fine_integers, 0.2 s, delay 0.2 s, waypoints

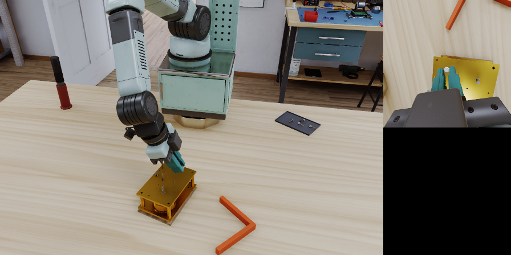R 459 28 126, -23 35 -91, 97 0 -25, 11. Camera 1126 196 719, -81 -16 -56, -19 98 0
45861,2849,12617,-19642,-18715,-1022,1070

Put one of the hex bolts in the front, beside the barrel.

51187,-4753,12335,-17827,-20594,-3239,0
